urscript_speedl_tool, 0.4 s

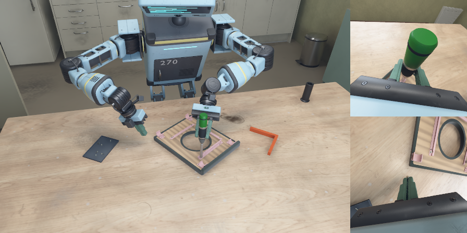R -151 809 955, 39 92 4, 86 -35 -37, 2. L 98 721 833, -21 56 -80, -97 0 25, 31. Base. Camera 876, -1 60 80, 100 1 0

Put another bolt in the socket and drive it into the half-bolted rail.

speedl(in_tool([0.078, 0.150, 0.064, -0.32, 0.31, 1.24]), a=5) # right
rq_move(254) # right
speedl(in_tool([0.000, -0.001, -0.001, 0.00, 0.00, 0.00]), a=5) # left
rq_move(255) # left
set_base([0.000, 0.000, 0.000])
